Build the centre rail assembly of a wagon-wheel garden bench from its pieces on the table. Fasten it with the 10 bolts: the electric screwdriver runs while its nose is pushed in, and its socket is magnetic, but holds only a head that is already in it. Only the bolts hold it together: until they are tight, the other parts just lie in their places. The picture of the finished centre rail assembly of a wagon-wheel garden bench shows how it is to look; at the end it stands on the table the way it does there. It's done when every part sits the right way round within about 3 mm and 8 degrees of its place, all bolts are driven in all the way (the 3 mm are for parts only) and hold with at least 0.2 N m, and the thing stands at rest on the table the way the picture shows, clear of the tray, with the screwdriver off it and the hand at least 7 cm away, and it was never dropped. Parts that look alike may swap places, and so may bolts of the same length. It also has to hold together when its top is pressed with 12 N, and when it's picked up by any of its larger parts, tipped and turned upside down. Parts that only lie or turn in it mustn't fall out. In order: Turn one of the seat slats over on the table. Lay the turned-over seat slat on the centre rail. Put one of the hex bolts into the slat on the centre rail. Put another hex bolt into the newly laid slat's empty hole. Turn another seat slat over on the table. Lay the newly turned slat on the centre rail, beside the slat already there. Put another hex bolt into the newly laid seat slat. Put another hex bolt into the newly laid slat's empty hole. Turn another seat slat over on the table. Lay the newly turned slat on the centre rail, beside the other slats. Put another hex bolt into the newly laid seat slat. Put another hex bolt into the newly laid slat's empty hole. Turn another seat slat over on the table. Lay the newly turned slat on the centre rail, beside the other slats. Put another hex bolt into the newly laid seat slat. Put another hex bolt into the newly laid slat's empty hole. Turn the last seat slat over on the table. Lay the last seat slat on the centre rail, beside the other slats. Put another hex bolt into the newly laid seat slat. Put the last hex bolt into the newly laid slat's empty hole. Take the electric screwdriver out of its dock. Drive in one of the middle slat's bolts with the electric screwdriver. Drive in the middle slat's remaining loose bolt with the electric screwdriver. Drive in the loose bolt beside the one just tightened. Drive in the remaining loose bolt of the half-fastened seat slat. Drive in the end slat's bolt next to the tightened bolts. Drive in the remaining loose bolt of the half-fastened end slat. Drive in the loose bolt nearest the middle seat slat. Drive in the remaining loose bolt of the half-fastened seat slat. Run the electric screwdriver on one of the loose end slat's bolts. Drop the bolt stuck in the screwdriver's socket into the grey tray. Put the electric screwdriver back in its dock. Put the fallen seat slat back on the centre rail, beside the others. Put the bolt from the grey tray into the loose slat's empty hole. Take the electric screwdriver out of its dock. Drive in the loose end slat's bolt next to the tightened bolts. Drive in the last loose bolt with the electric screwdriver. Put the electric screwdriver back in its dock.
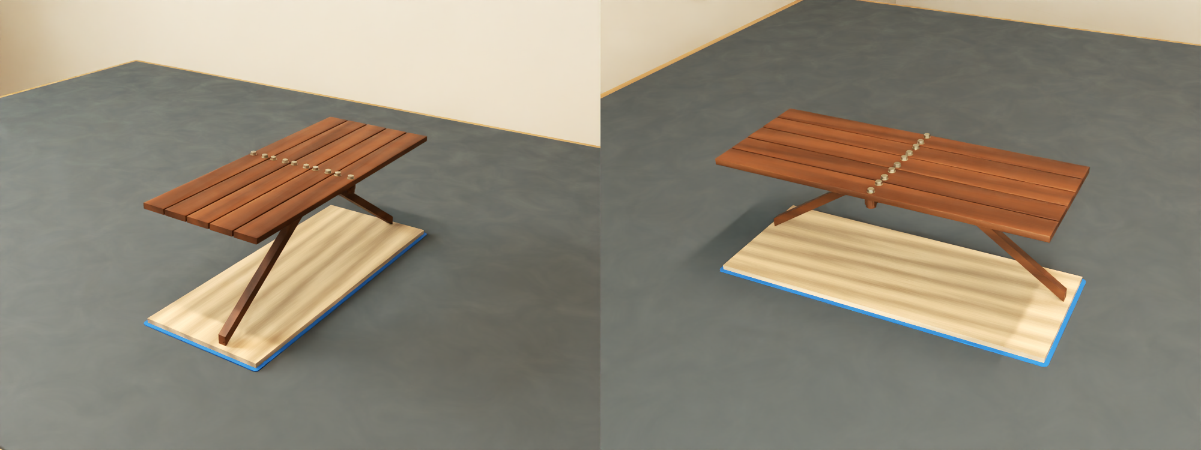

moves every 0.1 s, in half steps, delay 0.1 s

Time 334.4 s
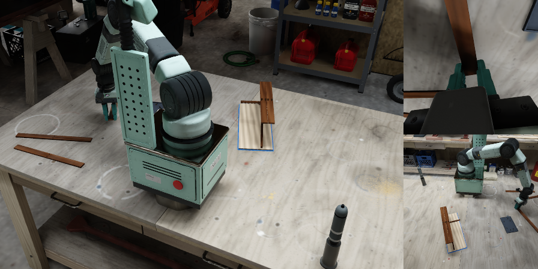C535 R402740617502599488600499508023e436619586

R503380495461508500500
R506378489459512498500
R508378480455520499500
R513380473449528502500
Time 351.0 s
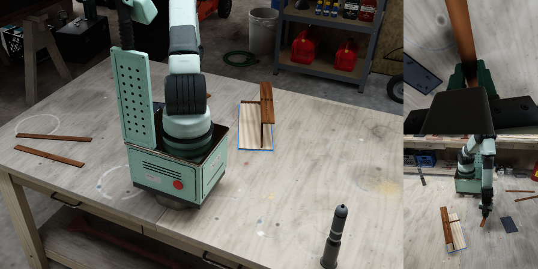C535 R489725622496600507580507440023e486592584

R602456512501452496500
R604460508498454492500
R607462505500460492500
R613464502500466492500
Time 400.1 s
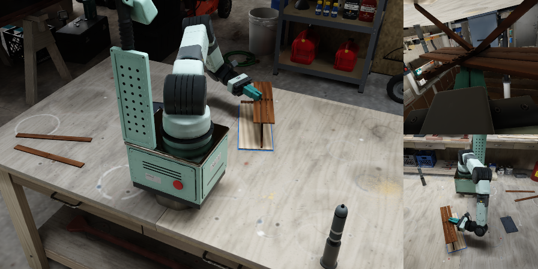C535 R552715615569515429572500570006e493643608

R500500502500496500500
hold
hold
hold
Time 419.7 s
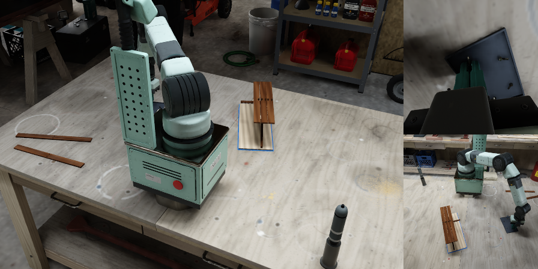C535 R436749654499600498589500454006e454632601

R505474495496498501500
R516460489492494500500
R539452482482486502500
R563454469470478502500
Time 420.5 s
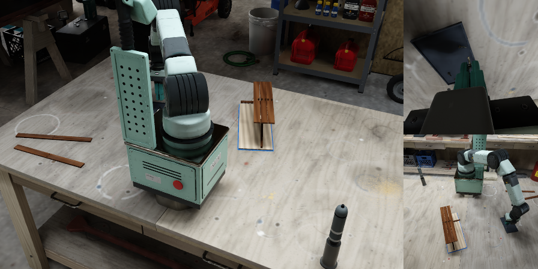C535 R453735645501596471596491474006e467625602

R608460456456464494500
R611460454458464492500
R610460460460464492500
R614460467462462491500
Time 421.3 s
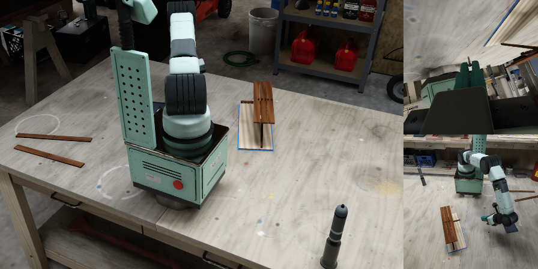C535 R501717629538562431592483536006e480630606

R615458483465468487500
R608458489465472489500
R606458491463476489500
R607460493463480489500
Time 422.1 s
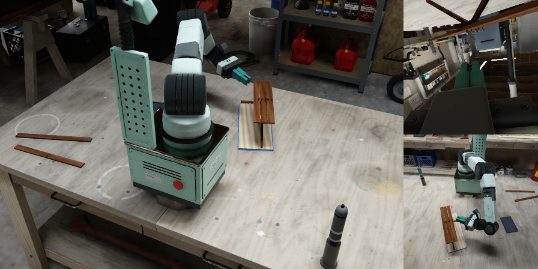C535 R543703626567520429573497568006e489638607

R519540502493496497500
R506534501
R500520500
hold
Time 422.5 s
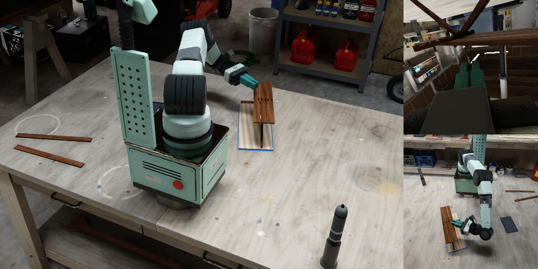C535 R549710626570513430571500570006e491648609

hold
hold
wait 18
R501502494
R500504488
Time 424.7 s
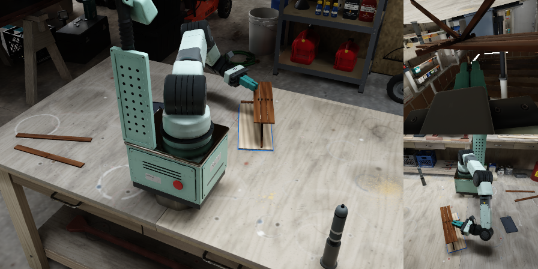C535 R549711626570514430571500570006e491648609

R499504476
R497504466
R499506462
R499508464
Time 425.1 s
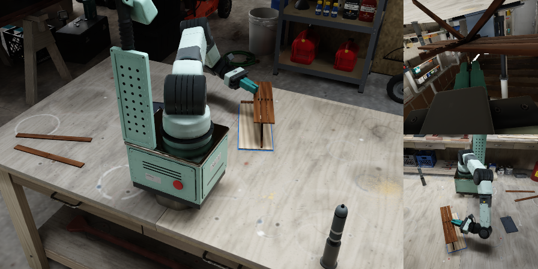C535 R549711621570513430571500571006e491645608

R499506474
R497504484
hold
hold
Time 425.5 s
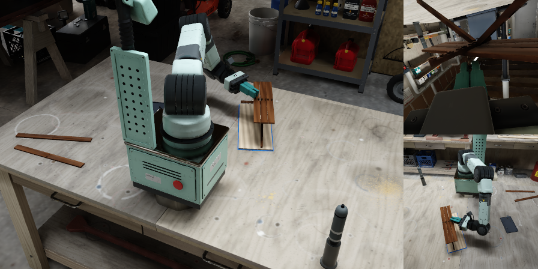C535 R549713616570514430571500571006e490642608

R500500500
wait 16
R500500500500500498500
R498502500497500496500
hold
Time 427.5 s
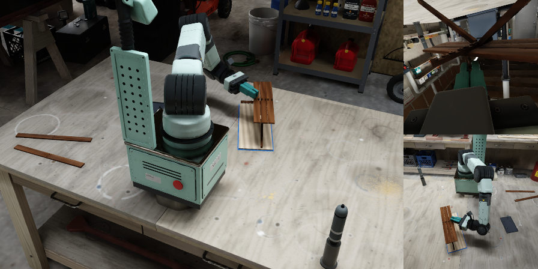C535 R549713615570513430571500570006e490642608

hold
hold
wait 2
R500504500
hold
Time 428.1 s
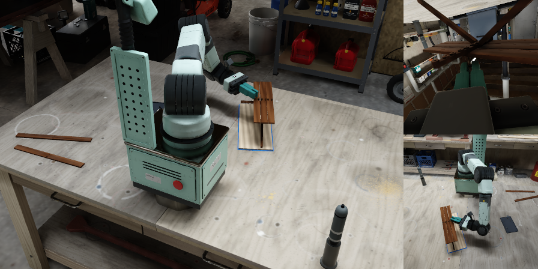C535 R548713615570512430571500570006e490643608

hold
R500502500
hold
R500504500
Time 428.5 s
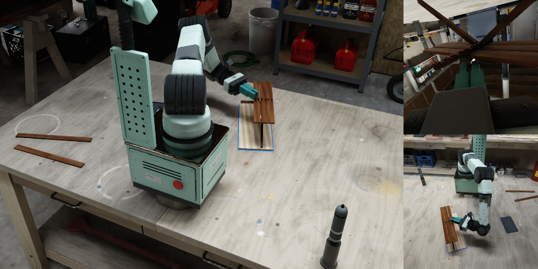C535 R548714615570512430571500570006e490644608

hold
R500504500
R500504500
R498506500
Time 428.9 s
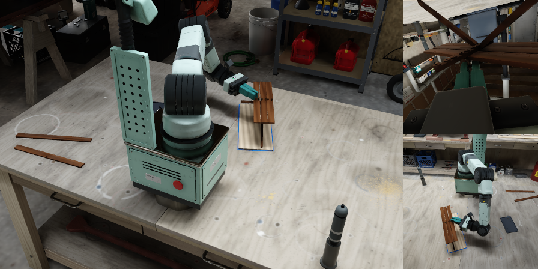C535 R548714615570512429571500570006e490644608

hold
R500504500
hold
R500504500
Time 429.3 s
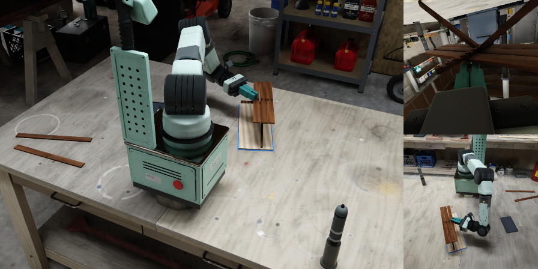C535 R548715615570512430571500570006e490645608

hold
R500504502
R500500500
hold
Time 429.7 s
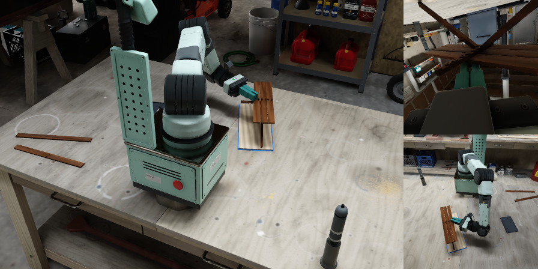C535 R548715615570511429571500570006e490646608

hold
hold
hold
hold
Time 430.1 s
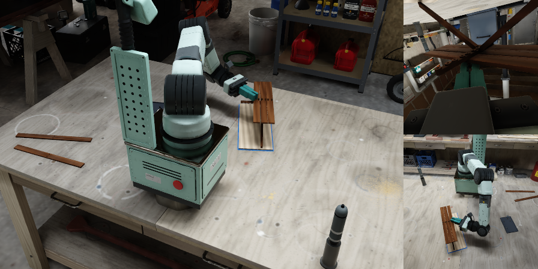C535 R548715615570512430571500570006e490645608

hold
hold
hold
hold
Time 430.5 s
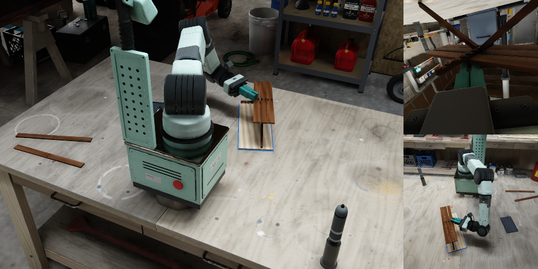C535 R548715615570512430571500570006e490645608

hold
hold
hold
hold
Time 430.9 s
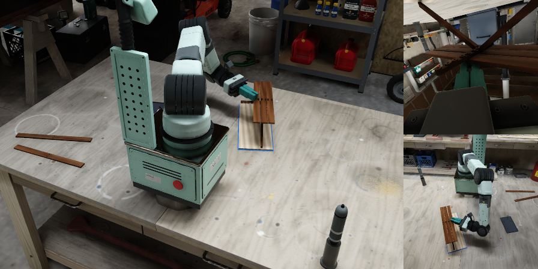C535 R548715615570512430571500570006e490645608

hold
hold
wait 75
R500500500500500500515
R500500500500500500504
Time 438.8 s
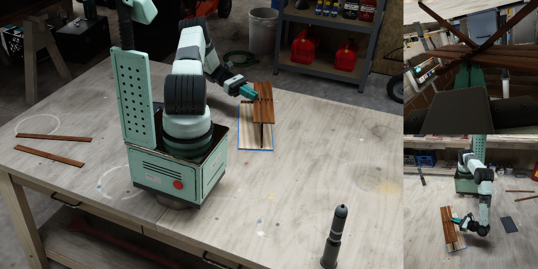C535 R548715615570512430571500570006e490645608

hold
R500494500
R500486500
R491474498500500502500
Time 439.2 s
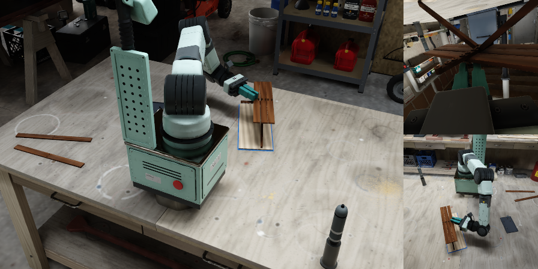C535 R548714615570512430571500570010e490644608

R480462494501500504500
R455462487502502508500
R424476476503504514500
R402492470503506518500
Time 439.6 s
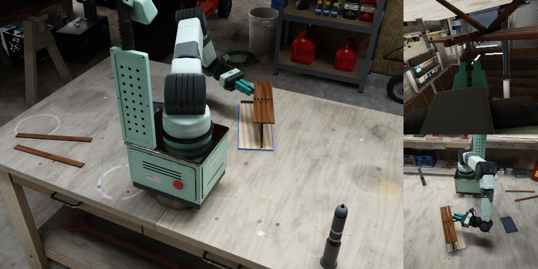C535 R542708613569515429571502570010e487636607

R396502468504508520500
R391508466504508522500
R390514469504508522500
R388516469506508521500
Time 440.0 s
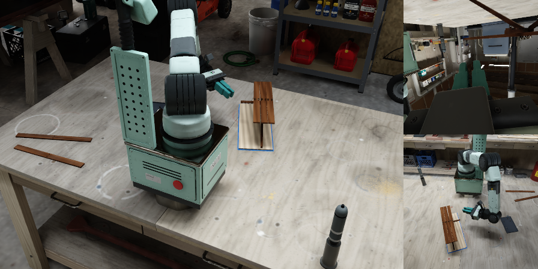C535 R520708606563527427573511567010e480626604

R388516469506508521500
R390516471508508519500
R386518468508508519500
R391514466510508518500
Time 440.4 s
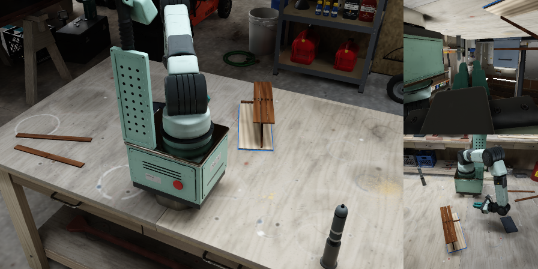C535 R497712600555539426575518564010e474620601

R389512465512508520536
R390512469514506520500
R391516473512506518500
R387518475514506518500
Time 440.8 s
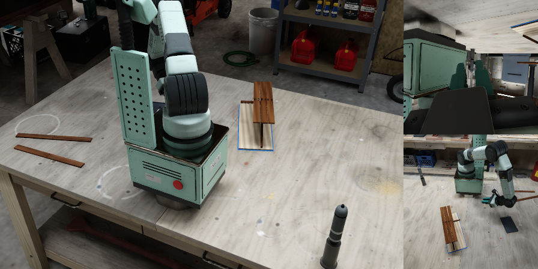C535 R471715592545553428574523563033e466614597

R389518475516506517500
R389520473516506517500
R390522471516506517500
R387524467518504517500
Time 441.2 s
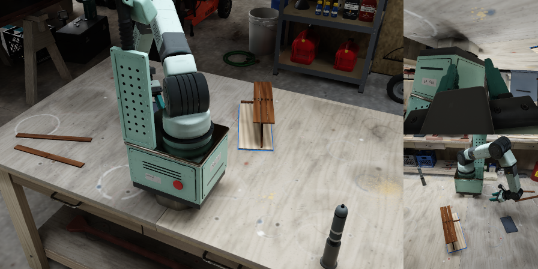C535 R448719586535565433574525563046e459612594

R390524469518502517500
R390522469520502517500
R390520471520500517500
R392518470522498516500
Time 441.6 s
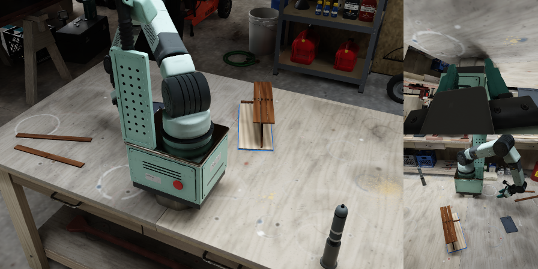C535 R425724580526577442571525566046e449611589

R400520469522496516500
R398520467524494518500
R395522472525492515500
R389520473527488515500
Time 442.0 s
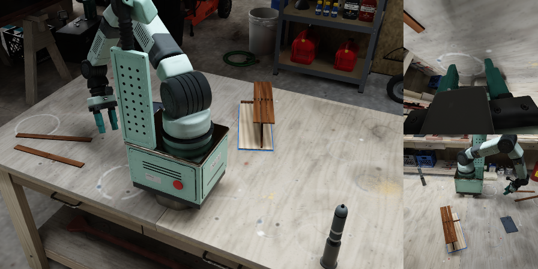C535 R407727574520587455566522571046e441610584

R391518475530484517500
R391516475530480518500
R391520475532478518500
R395524474532476518500
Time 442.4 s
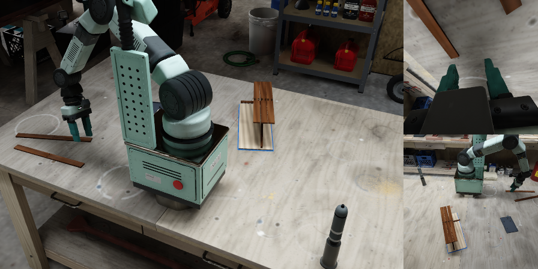C535 R381732568512597479553511584046e423611569

R399526473530476518500
R412530477526478517500
R433534483519484515500
R460532492512490510500
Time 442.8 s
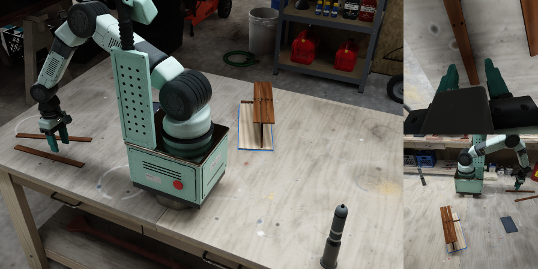C535 R364737563504600497539502592046e414614558

R483528497
R496518503
hold
hold
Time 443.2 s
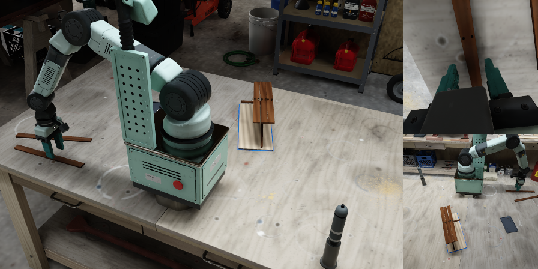C535 R361742562501600500537500593046e409618555

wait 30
R502500500500500500491
R509502496
R521504492
R538508484
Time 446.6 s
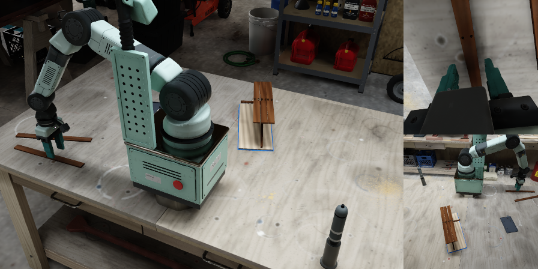C535 R361742562500600500537500593046e410618555

R555510477
R573514469
R579516466
R570520472
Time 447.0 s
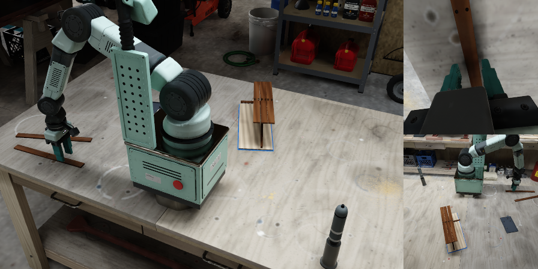C535 R372744558500600500537500593037e411614553

R550520484
R531520492
R517516495
R507508496
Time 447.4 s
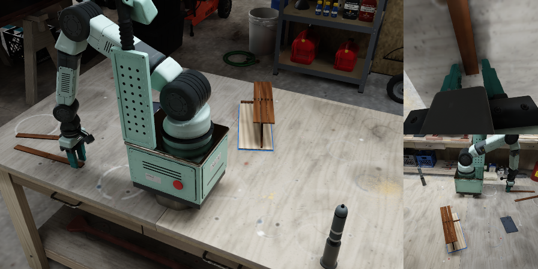C535 R384749554500600500537500593037e410613550

hold
hold
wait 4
R498502500
R498504500
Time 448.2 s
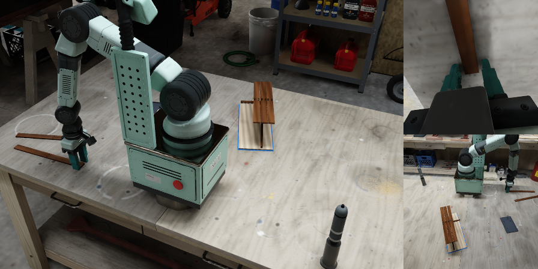C535 R384749553500600500537500593037e410613550

hold
R500504500
hold
R500504500
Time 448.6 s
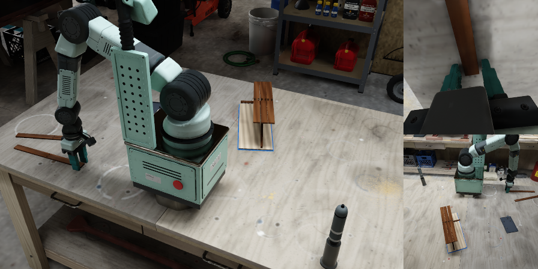C535 R384750553500600500537500593037e410614550

R500500500
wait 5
R500500500500500500463
hold
hold
hold
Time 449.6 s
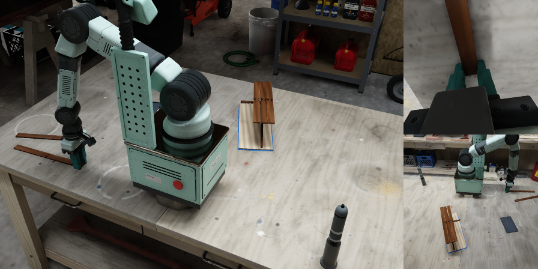C535 R384750553500600500537500593024e410614550

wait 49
R500498500
R500490500500500498500
R500476500496500493500
R502458500493500487500
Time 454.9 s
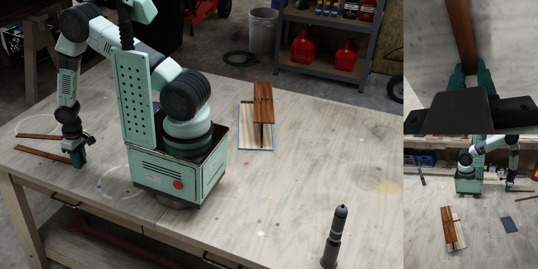C535 R384748553503600499537500593023e411612551

R502440502492502481500
R503420504491502475500
R504406509488506472500
R509396515486512468500
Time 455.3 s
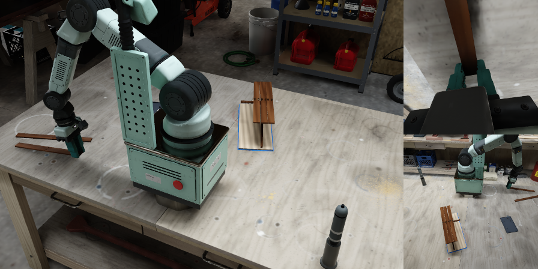C535 R385735554516598494538499593023e415607554

R514390522483520467500
R521392533479530467500
R524398540477542468500
R529408543475550468500
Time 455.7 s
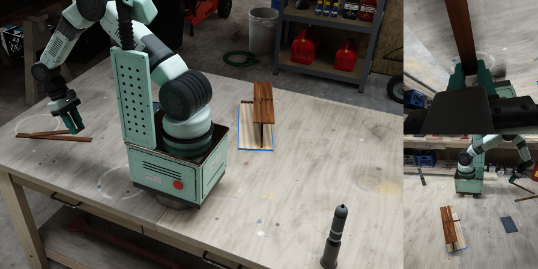C535 R388712559535591477553500585023e423602559

R531422541476554470500
R529434543475556476500
R525440546474556481500
R527444552472560483500
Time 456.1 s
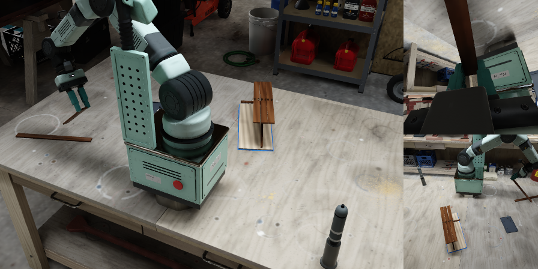C535 R394696568537577448581500558023e429602567

R526448548473560487500
R525450544474560491500
R522450540472560493500
R522454538471560498500
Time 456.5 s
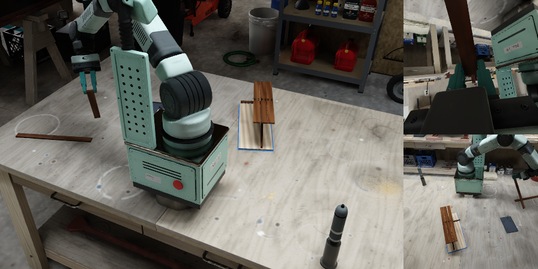C535 R399685578515562423598500519023e440603578

R524460538473560499500
R522462540474560503500
R523464542474560505500
R523470542473558509500
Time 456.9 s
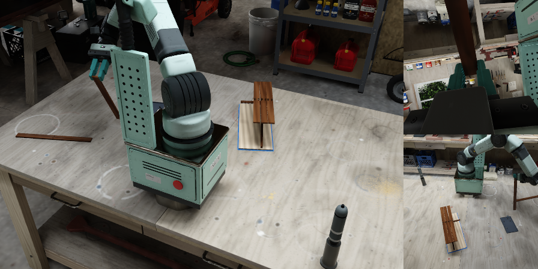C535 R403676586479546414597500476023e453600584

R525476544474558511500
R527482544476558515500
R531488543479558516500e563492508
R535492544478560521500
